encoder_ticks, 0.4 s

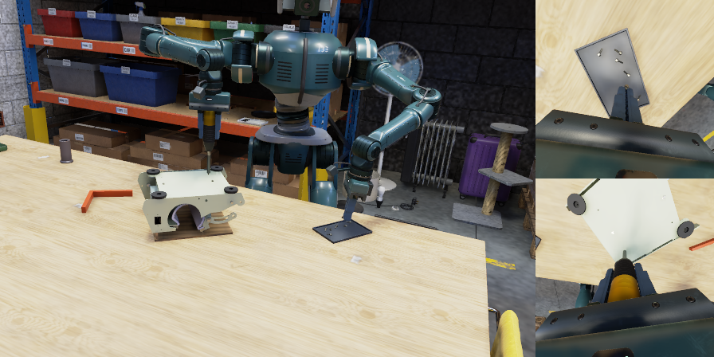R joints 107 60 -108 109 -83 85 47, 434 -282 245, 0 -1 -100, -1 -100 1, 35. L joints 73 31 -97 79 -97 66 -41, 505 132 43, 0 -13 -99, -100 2 0, 2. Torso joints 417. Base. Camera 1680 -133 579, -94 2 -35, 0 100 6
3269,2726,822,3284,1106,3015,2588,35,2877,2395,939,2951,941,2794,1579,2,417,0,0,2048

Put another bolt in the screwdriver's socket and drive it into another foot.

3258,2729,818,3286,1096,3001,2589,0,2775,2441,1069,3034,1064,2604,1518,0,417,0,0,2048
